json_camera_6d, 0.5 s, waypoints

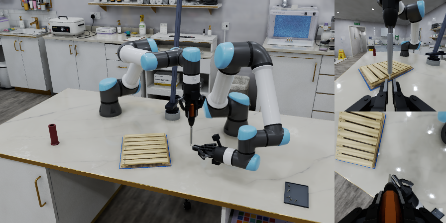R 113 5 1516, 3 92 39, 95 -15 28, 30. L 147 176 1570, -82 -16 55, 57 -35 74, 8. Camera 905, -2 -91 -41
{"right": {"position": [0.113, 0.005, 1.516], "rotation": [-0.312, -0.366, 0.877, 0.950, -0.148, 0.276], "gripper": 0.030}, "left": {"position": [0.147, 0.176, 1.570], "rotation": [-0.070, -0.922, -0.381, 0.570, -0.350, 0.744], "gripper": 0.008}}

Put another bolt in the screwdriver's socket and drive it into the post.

{"right": {"position": [0.017, -0.012, 1.553], "rotation": [-0.311, -0.364, 0.878, 0.950, -0.147, 0.276], "gripper": 0.021}, "left": {"position": [0.267, 0.199, 1.523], "rotation": [-0.546, -0.731, -0.409, 0.440, -0.665, 0.603], "gripper": 0.009}}
